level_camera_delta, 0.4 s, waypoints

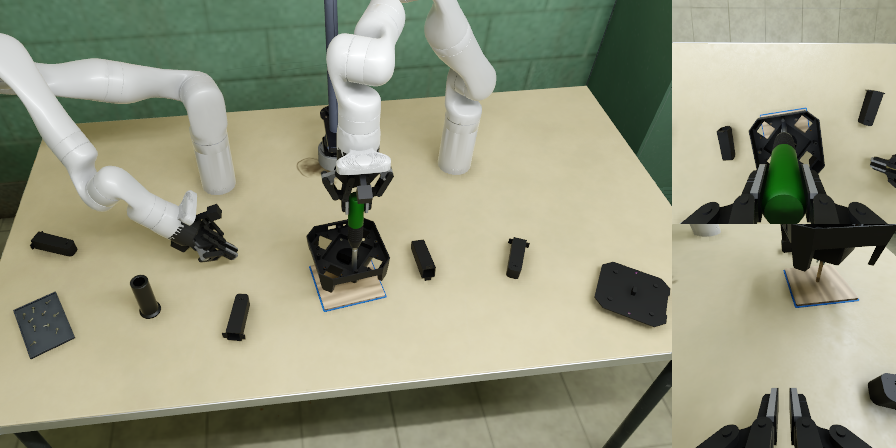R -261 1061 910, 69 72 8, 11 0 -99, 10. L 34 806 812, 0 100 0, -99 0 -12, 31. Camera 1121, 0 73 68, 100 1 0

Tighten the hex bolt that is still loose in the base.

L500504500500500500469
